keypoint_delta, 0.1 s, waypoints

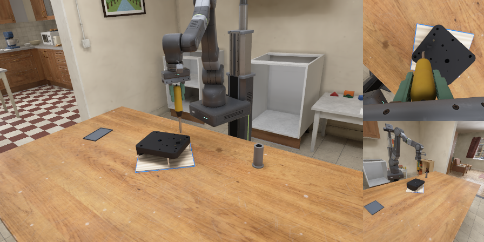R -43 341 1030, 0 100 1, -95 0 -32, 34. Base. Camera 630, -3 40 92, 100 8 0

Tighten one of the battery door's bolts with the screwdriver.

R500499500490500497509500503 B500501500
